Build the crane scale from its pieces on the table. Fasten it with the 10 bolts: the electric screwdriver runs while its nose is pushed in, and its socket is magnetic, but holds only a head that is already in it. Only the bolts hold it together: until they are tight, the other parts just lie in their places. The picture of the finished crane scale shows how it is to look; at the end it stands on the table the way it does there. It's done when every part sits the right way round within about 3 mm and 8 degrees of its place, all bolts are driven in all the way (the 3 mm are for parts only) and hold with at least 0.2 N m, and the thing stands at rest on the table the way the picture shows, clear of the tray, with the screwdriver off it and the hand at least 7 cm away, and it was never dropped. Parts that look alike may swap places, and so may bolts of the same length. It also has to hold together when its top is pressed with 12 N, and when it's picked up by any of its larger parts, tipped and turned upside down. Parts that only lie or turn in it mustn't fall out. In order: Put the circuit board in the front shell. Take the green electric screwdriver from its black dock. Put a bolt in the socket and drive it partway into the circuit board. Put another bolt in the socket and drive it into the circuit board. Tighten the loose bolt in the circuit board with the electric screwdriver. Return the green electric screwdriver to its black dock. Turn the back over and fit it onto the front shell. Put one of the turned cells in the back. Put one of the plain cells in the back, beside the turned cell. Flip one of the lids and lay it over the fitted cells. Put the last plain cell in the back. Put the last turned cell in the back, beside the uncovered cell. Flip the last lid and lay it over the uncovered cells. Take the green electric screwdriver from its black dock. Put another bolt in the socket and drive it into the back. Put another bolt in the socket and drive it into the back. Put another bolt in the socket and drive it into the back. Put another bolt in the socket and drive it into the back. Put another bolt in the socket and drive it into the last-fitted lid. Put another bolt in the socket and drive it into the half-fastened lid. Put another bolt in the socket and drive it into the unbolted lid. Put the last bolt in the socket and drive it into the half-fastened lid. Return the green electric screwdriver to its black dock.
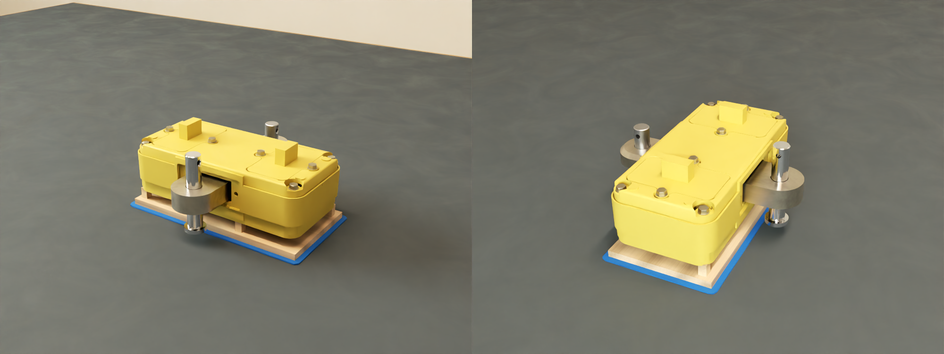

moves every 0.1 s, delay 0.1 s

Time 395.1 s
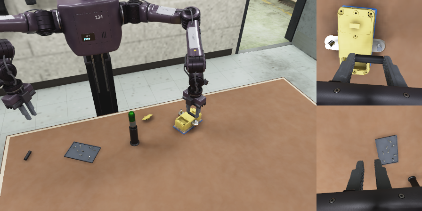C540 R364678440517598494538500593018e303603499 L538720489500600501569500428048e534622557

B500472500
B500478500
B500483500
B500489500
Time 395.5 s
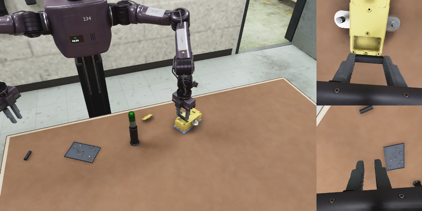C540 R352678436517598494538500593018e291603495 L526720485500600501569500428048e522622553

B500495500
hold
hold
hold
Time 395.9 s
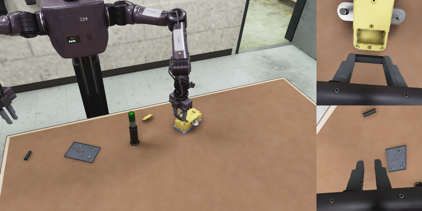C540 R350678435516598494538500593018e288603494 L523720484500600501569500428048e520622552

hold
hold
hold
hold
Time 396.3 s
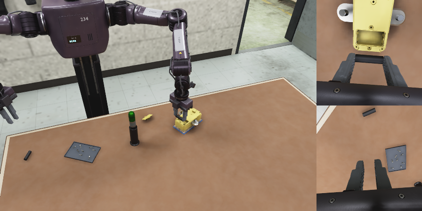C540 R350678436516598494538500593018e288603494 L524720485500600501569500428048e520622552

hold
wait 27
L502502503
L506506506
L508511509
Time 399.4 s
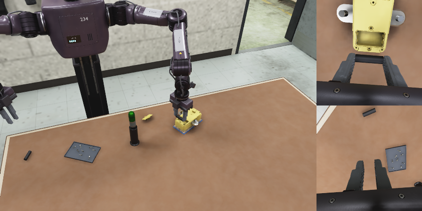C540 R350678436516598494538500593018e288603494 L524721485500600501569500428048e520622552

L508514510
L507513508
L504510504
L500508502
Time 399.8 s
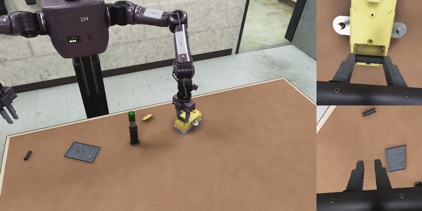C540 R350678436516598494538500593018e288603494 L528727488500600501569500428048e520624554

L499507501
L499505501
hold
hold
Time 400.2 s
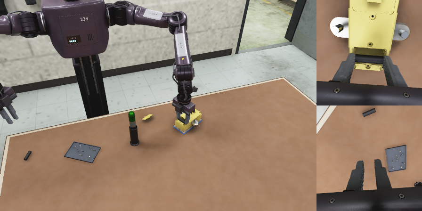C540 R350678436516598494538500593018e288603494 L528730488500600501569500428048e520625553

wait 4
L499500501500500500514
L499500501500500500506
hold
hold
hold
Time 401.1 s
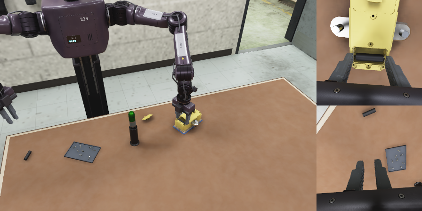C540 R350678436516598494538500593018e288603494 L527730488500600500569500428054e520625554

L500500501
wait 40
R499501502500500500503 L500498501
R498507503500498501500 L500491501
R495517505500496502513 L497480503500498501500
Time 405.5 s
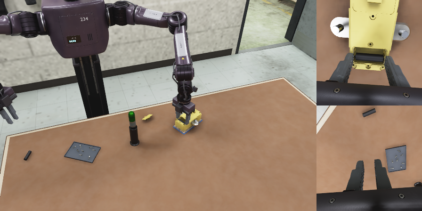C540 R350678436516598494537500593018e288603494 L528729488500600501569500428054e520625554

R493531508501494503500 L492466511498494502500
R491541510501492504524 L488457517495490504500
R490547511501491505500 L487455518493487505500
R489550510501490506511 L488460515494487505500
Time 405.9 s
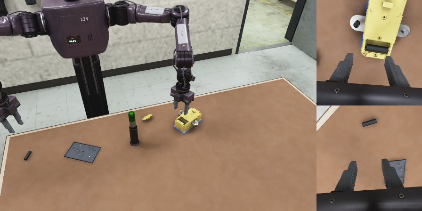C540 R347694439511599497527500596042e288607493 L524714493496600495577500436054e523621564

R490552509501490506500 L492472510496490504500
R492551507501490505507e509520488 L496484505497494503500
R493547506501492504500e507524490 L498493502e500496503
R493540506500494503500
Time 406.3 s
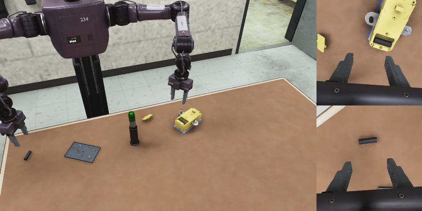C540 R343717442503600500513499599060e291614488 L521704497493599488585500447054e524621577

R495529504
R498519502500499501500
R500508501
hold
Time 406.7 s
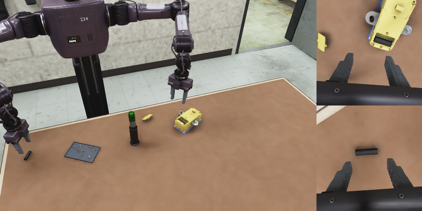C540 R341728443500600501508499600060e294620486 L521703497493599488584500446054e524619577

hold
hold
R499499501
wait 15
R499500501500500500503
R498508499
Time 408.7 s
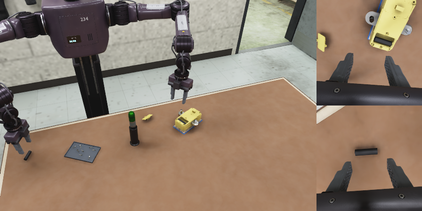C540 R341728443500600500509499600060e294620485 L521703497492599488584500446054e524619577

R496517497499501500500e503513498
R495521498 Le500500496
R495521499500501500503e505512496
R498517499499500499495 Le500496496
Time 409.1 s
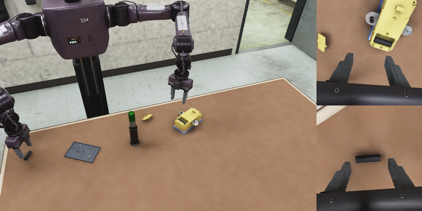C540 R340735442500600500510500600063e295623484 L521703496492599488584500446054e524620577

R499513502e504509497
R501504500
R498503502500500500505
R499499500500500500500
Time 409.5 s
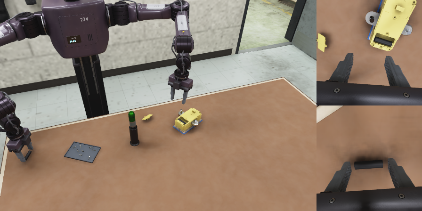C540 R340741442501600499509501600062e296626484 L521703497492599488584500446054e524620577

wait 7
R500499501500500500492
hold
hold
hold
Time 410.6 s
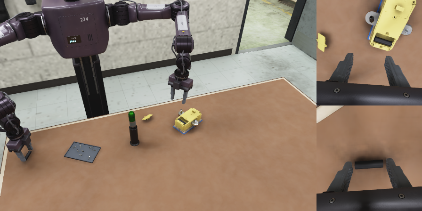C540 R340740442501600500509500600058e296626484 L521703497492599488584500446054e524620577

hold
R499500500500500500492
hold
hold
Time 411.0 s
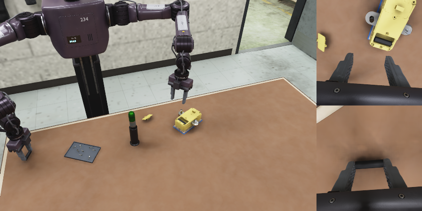C540 R340740442500600500509500600048e296626484 L521703497492599488584500446054e524620577

hold
R500500501500500500492
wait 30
R499496501
R499490501
R502480501
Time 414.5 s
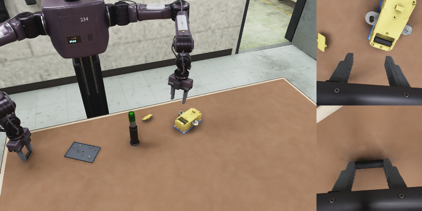C540 R340740442500600500509500600048e296626484 L521703497492599488584500446054e524620577

R506471502
R512464503
R519460505500499500500
R527462507500495500500
